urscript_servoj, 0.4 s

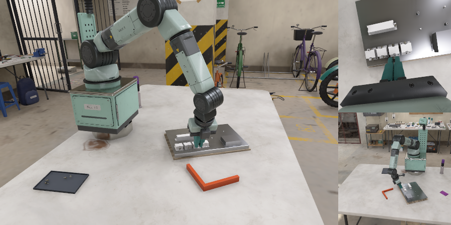R joints 24 59 5 94 16 45 30, 441 -132 818, -18 35 -92, 90 44 -1, 6. Camera 550 -932 1271, -25 89 -37, 97 26 -2
servoj([0.4162, 1.0330, 0.0816, 1.6417, 0.2842, 0.7854, 0.5277])
rq_move(239)

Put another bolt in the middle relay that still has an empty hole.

servoj([0.4142, 1.0583, 0.0860, 1.6342, 0.2847, 0.7679, 0.5184])
rq_move(246)
